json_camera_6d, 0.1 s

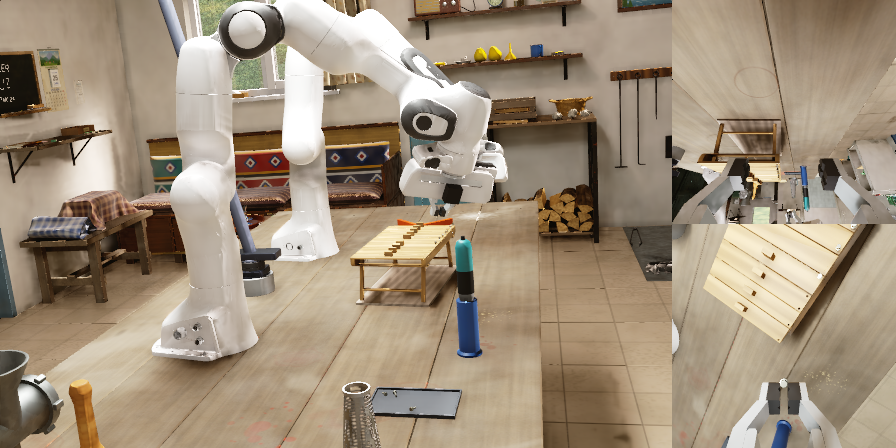R 226 -30 1682, -19 86 47, 97 9 24, 6. L 372 -84 2136, -6 98 -18, 93 -1 -36, 60. Camera 579, -9 -97 -22
{"right": {"position": [0.226, -0.030, 1.682], "rotation": [-0.163, -0.505, 0.848, 0.967, 0.087, 0.238], "gripper": 0.006}, "left": {"position": [0.372, -0.084, 2.136], "rotation": [0.355, 0.192, 0.915, 0.933, -0.011, -0.360], "gripper": 0.060}}

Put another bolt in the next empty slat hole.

{"right": {"position": [0.232, -0.016, 1.711], "rotation": [-0.420, -0.526, 0.739, 0.868, 0.004, 0.496], "gripper": 0.000}, "left": {"position": [0.372, -0.084, 2.136], "rotation": [0.355, 0.193, 0.915, 0.933, -0.011, -0.360], "gripper": 0.060}}
